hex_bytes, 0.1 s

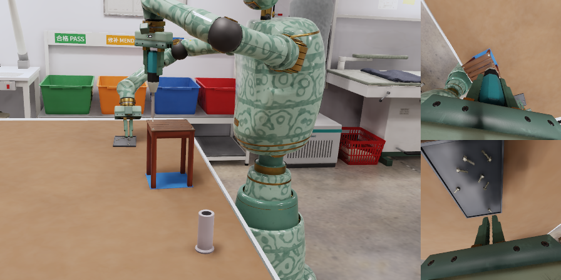R -319 541 1857, 12 87 -49, 97 0 24, 7. L -168 204 1427, 0 100 1, -91 0 42, 34. Base. Camera 588, 1 28 96, 100 -5 0

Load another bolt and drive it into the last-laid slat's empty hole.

800800800800800800EBB8097F6833800800800FFF800800800
